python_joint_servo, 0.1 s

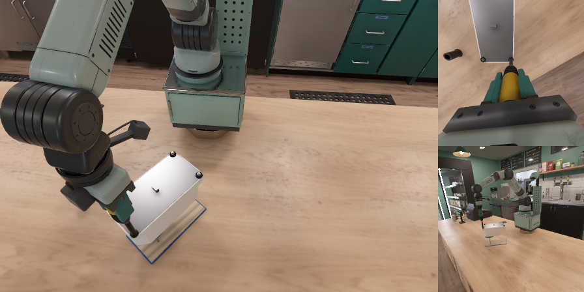R joints 5 34 -4 83 3 63 17, 537 -99 326, 0 0 -100, 44 90 0, 32. Camera 726 97 756, -62 -5 -78, -8 100 1
arm.servo_j([0.080, 0.591, -0.072, 1.453, 0.046, 1.094, 0.299])
arm.gripper.move(0.032)

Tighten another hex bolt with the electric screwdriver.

arm.servo_j([0.082, 0.597, -0.071, 1.459, 0.047, 1.086, 0.297])
arm.gripper.move(0.000)
